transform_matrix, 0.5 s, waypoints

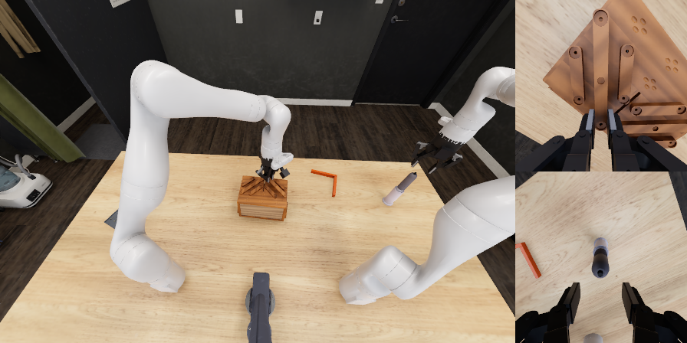R 439 -593 1030, 0 0 -100, -50 -87 0, 50. L 428 -16 933, 0 0 -100, -64 77 0, 13. Camera -83 4 1581, 64 4 -77, 6 -100 0
right matrix: 0.866 -0.500 -0.002 0.439 -0.500 -0.866 0.005 -0.593 -0.004 -0.003 -1.000 1.030; gripper: 0.050
left matrix: -0.765 -0.644 0.004 0.428 -0.644 0.765 0.001 -0.016 -0.004 -0.001 -1.000 0.933; gripper: 0.013

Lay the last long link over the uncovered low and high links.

right matrix: 0.866 -0.500 -0.002 0.439 -0.500 -0.866 0.005 -0.592 -0.004 -0.003 -1.000 1.030
left matrix: -0.765 -0.644 0.004 0.428 -0.644 0.765 0.001 -0.016 -0.004 -0.001 -1.000 0.924; gripper: 0.000
